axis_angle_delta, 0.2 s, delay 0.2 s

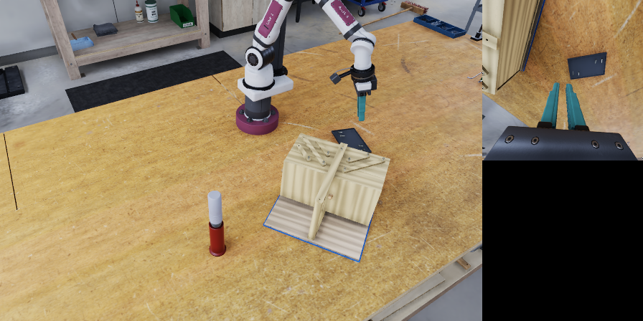R 353 168 192, 10 16 -98, -83 55 0, 13. Camera 1007 -669 880, -64 38 -67, 50 86 1

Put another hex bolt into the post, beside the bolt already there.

position: -2.3 6.1 -7.2; rotation: 0.42 -0.23 0.88 9.0
